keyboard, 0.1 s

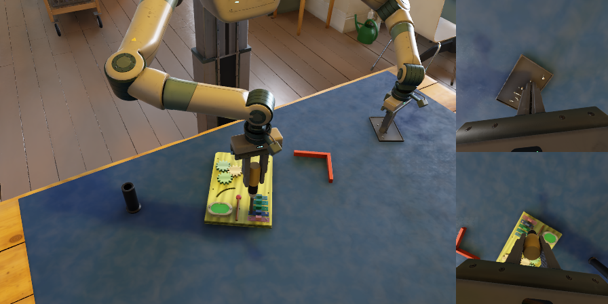R 70 801 715, -1 100 -1, -96 -1 -29, 34. L 612 960 1124, -6 100 6, -75 -1 -66, 2. Base. Camera 1736, 0 69 72, 100 0 0

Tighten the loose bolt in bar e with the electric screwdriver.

R> x34 L> x2
